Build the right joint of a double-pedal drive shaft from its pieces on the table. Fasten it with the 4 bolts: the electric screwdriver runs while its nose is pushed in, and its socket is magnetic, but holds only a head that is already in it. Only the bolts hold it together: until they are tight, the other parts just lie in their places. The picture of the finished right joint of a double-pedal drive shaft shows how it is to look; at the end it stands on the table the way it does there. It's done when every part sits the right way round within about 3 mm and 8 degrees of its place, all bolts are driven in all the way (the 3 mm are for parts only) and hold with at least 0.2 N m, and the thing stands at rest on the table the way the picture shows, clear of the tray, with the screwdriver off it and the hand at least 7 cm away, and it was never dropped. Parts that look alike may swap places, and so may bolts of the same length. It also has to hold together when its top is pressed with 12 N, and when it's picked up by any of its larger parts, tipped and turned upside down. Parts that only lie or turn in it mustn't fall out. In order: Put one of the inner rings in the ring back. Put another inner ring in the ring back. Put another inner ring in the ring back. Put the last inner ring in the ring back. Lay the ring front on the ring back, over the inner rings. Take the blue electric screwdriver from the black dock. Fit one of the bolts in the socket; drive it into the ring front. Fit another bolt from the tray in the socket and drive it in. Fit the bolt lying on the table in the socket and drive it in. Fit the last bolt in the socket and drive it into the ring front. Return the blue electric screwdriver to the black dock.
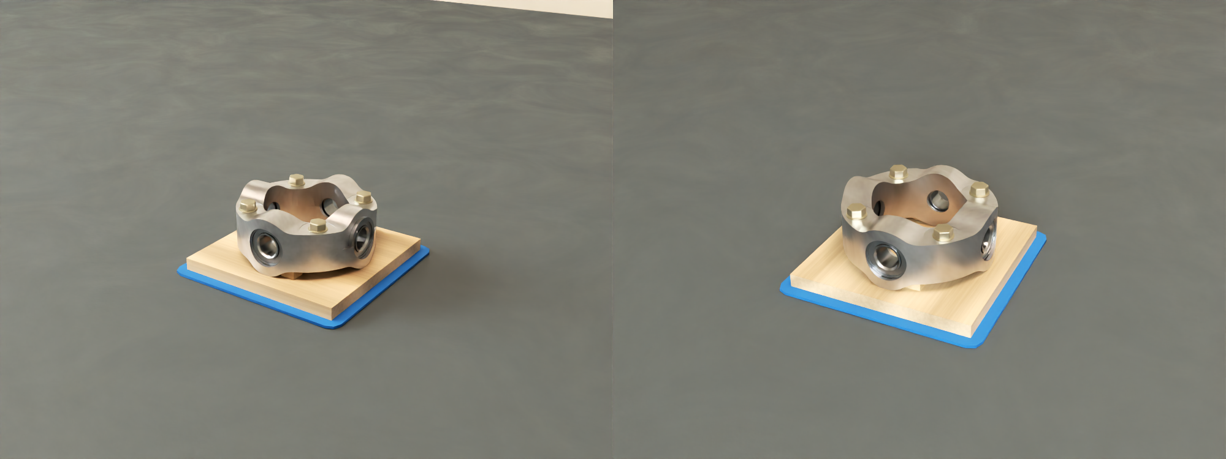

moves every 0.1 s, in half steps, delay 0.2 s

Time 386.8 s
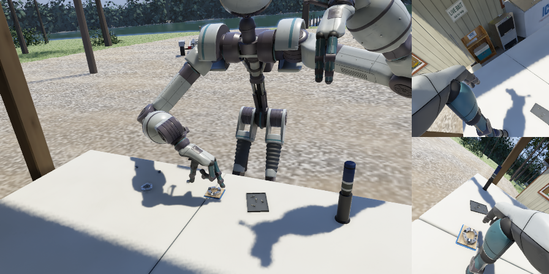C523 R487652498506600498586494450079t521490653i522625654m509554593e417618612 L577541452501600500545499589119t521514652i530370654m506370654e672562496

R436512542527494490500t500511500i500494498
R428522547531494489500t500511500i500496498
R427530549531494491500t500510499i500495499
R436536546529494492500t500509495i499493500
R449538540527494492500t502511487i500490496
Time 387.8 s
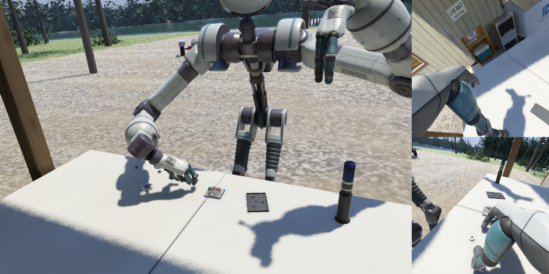C523 R464663519516593534590500456032t524522637i523595642m509554593e412614619 L577541452501600500545499589119t521514652i530370654m506370654e672562496

Rt500508499i501490499
Ri501495500
Rt500503500i500495500
Rt500500499i500498500
Rt500501500
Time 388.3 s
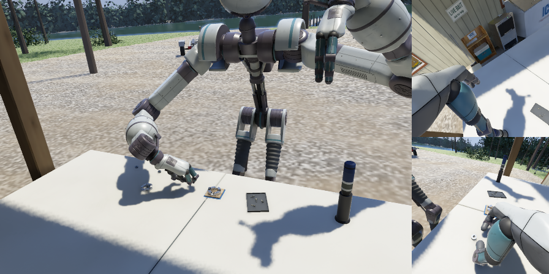C523 R464664519516593534590501456015t524533634i526583635m509554593e411613619 L577541452501600500545499589119t521514652i530370654m506370654e672562496

hold
Rt500500499i500497499m500500499
Rt501502498i501495498m500500496
Rt501504498i501495498
Rt500501501i499502501m500500501
Ri499504502
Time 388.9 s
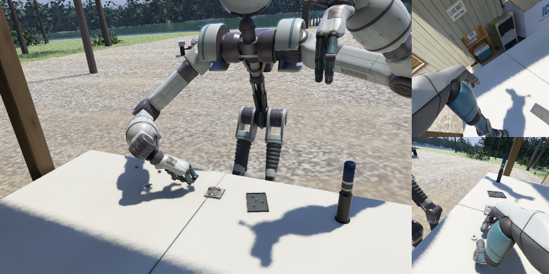C523 R464664519516593534590501456010t524535632i526578634m509554591e411613619 L577541452501600500545499589119t521514652i530370654m506370654e672562496

hold
hold
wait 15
R503504508
R509510523
R512514527
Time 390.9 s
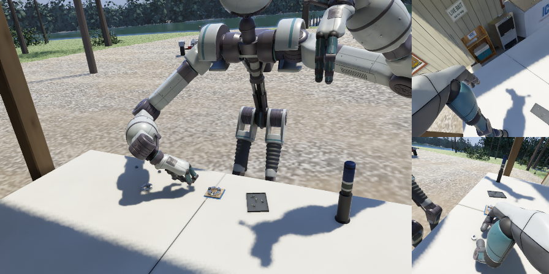C523 R464664520516593534590501456011t524536633i526581636m509554593e411613620 L577541452501600500545499589119t521514652i530370654m506370654e672562496

R509518517
R503518508
R501514504
R500506500
R500504500
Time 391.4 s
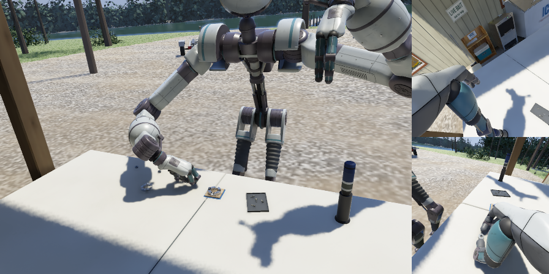C523 R466667524516593534590501456011t524536633i526581636m509554593e411614623 L577541452501600500545499589119t521514652i530370654m506370654e672562496

Rt500501500i500499500
Rt500504499i501496499m500500499
Rt500506498i501494498m500499496
Rt500506498
Rt500505499i500496499m500500496
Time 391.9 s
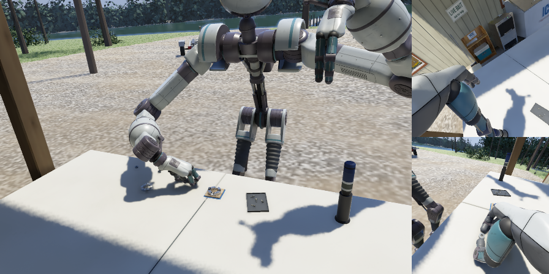C523 R466668524516593534590501456006t525539632i527577635m509554591e411614624 L577541452501600500545499589119t521514652i530370654m506370654e672562496

Rm500500496
Rt500501501i500499500m500500496
Rm500500496
Rt500501500i500499500m500501498
Ri500498500
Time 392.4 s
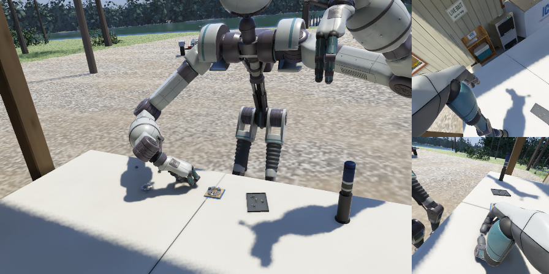C523 R466668524516593534590501456001t525542632i527575634m509553585e411614623 L577541452501600500545499589119t521514652i530370654m506370654e672562496

Rt500502500
hold
Rm500500501
hold
Ri500498499
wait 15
Ri500498500
hold
Rt500503499
R500498500
R502494500498500500500
R502488502481500509500i500497499
R503486506463500520500t500503499
R503486510451500524500t500504499i501496498m500500499
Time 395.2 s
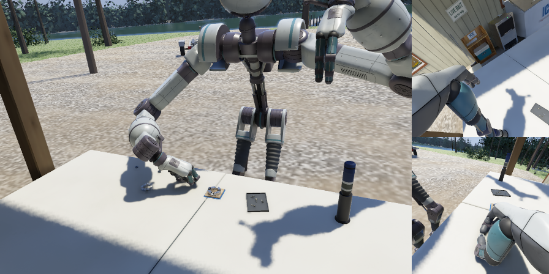C523 R466667524515594532590501456001t524543632i527574635m509554585e411614626 L577541452501600500545499589119t521514652i530370654m506370654e672562496

R503490510449500524500i501495498m500501498
R503494508449500524500t501505498m500501497
R505498505447500524500t501506498i501494498m500501497
R505500507447500524500m500500497
R503500510447500526500
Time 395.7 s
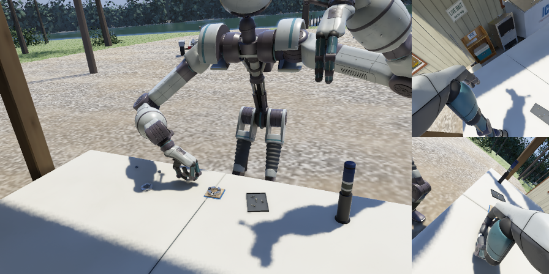C523 R466665524493599489589501455001t524543633i527573635m509555582e408610646 L577541452500600500545499589119t521514652i530370654m506370654e672562496

R503500510447500526500i501494497m500500498
R503502508447500526500t501506497
R503504508447500526500
R503506506447500524500
R503510506455498521500
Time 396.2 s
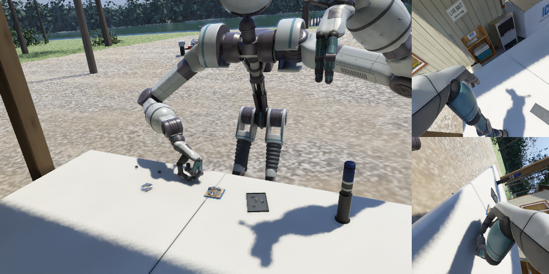C523 R466665524472579446589501455000t524544633i527573636m509555579e413610668 L577541452500600500545499589119t521514652i530370654m506370654e672562496

R503510506463500520500
R503508504478500513500
R502508502t500505498i501495498
Rt500502499i500498499
R500504502t500499500i500501500
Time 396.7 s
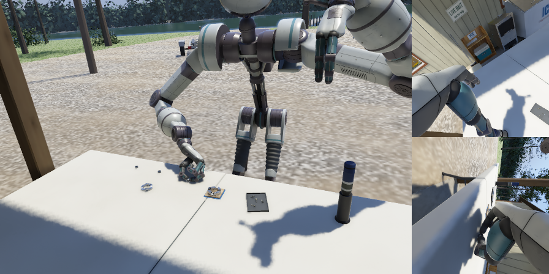C523 R466665524462553425589501455000t524544633i527573635m509555579e423616680 L577541452500600500545500589119t521514652i530370654m506370654e672562496

R501504504
R501502504t501498500i500501500
R503486508i500502500
R506470511t500497500i499503500
R508462515t500494500i499506500m500499505
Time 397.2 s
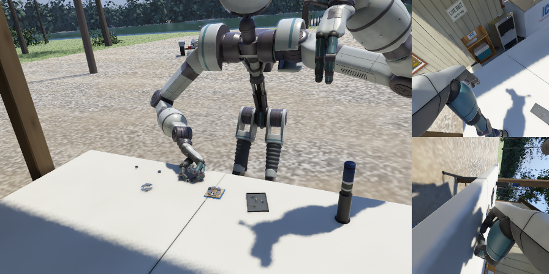C523 R466666524462553425589501455002t524543633i527574636m509555579e424616680 L577541452501600500545499589119t521514652i530370654m506370654e672562496

R506466515m500498509
R505478509t500496500m500498509
Rm500500508
Rm500501505
hold
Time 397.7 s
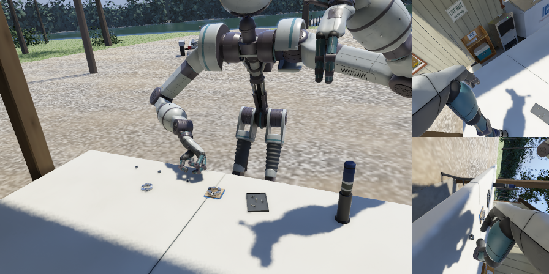C523 R468658528462553425589501455010t525536633i526580636m509553588e423613683 L577541452501600500545499589119t521514652i530370654m506370654e672562496

Rm500501502
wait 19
Rt500499502i500502502
Rt500493509i497511512
Rt501474519i496529519
Rt499462518i496540514
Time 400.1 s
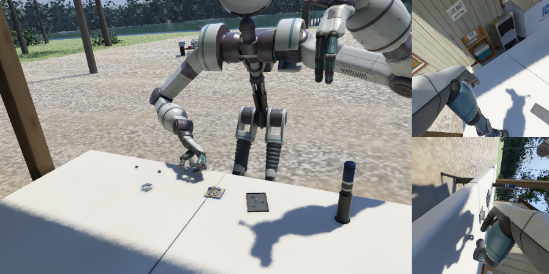C523 R468658528462553425589501455012t524535633i526581636m509555593e423613683 L577541452501600500545499589119t521514652i530370654m506370654e672562496

Rt498461509i499534504
Rt497475500i500516499
Ri501507498
Rt499496499i500503499
hold
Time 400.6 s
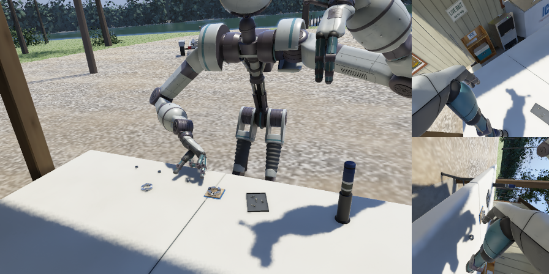C523 R468658528462553425589501455081t522489653i521627653m509555593e423613683 L577541452501600500545499589119t521514652i530370654m506370654e672562496

hold
hold
hold
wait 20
R500498502504492499500t500503501i500489502e480482491
R501496506516480500500t500506501i500486502e434442465
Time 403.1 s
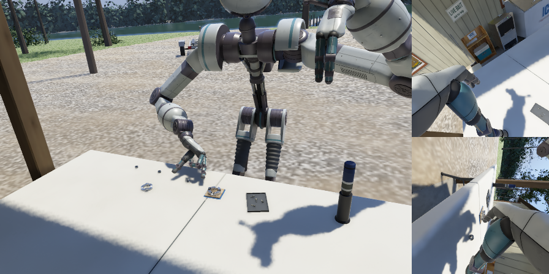C523 R468658528462553425589501455085t522487652i521629652m509555593e423613683 L577541452501600500545499589119t521514652i530370654m506370654e672562496

R499496508524470500500t500509501i500485501e406414441
R497496509526466500500t500510500i500488500e412412436
R497498509528466498500t500510500i500489500e435430441
R499494508530464498500t500511500i500489500e451450443
R501494510532458497500t500511500i500489500
